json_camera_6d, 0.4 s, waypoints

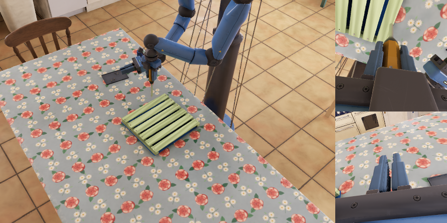R -253 -231 1892, -92 37 -13, -37 -69 62, 10. L -85 -185 1767, -3 67 74, -78 -48 40, 29. Base. Camera 1414, 2 -68 -74
{"right": {"position": [-0.253, -0.231, 1.892], "rotation": [-0.138, -0.621, -0.772, -0.368, -0.692, 0.622], "gripper": 0.010}, "left": {"position": [-0.085, -0.185, 1.767], "rotation": [-0.626, 0.564, -0.539, -0.779, -0.479, 0.405], "gripper": 0.029}, "base": [0.000, 0.000, 0.000]}

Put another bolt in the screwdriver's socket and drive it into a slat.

{"right": {"position": [-0.253, -0.231, 1.892], "rotation": [-0.136, -0.622, -0.771, -0.366, -0.691, 0.623], "gripper": 0.010}, "left": {"position": [0.050, -0.139, 1.753], "rotation": [-0.626, 0.565, -0.537, -0.779, -0.475, 0.409], "gripper": 0.000}, "base": [0.000, 0.000, 0.000]}
